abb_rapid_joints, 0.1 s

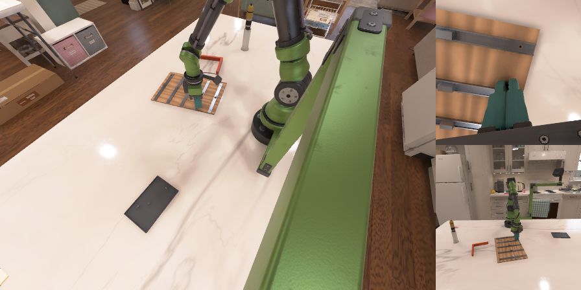R joints 1 23 11 126 -18 38 -27, 328 44 25, -1 -1 -100, -55 84 -1, 5. Camera 12 442 530, 24 -44 -87, -88 -48 0
MoveAbsJ [1.3,23.0,10.5,125.5,-18.5,37.9,-27.1], vmax, fine, tool0;
g_MoveTo 4.7;

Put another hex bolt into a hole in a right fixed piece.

MoveAbsJ [-3.0,23.3,6.1,125.5,-14.0,37.4,-9.9], vmax, fine, tool0;
g_MoveTo 2.9;
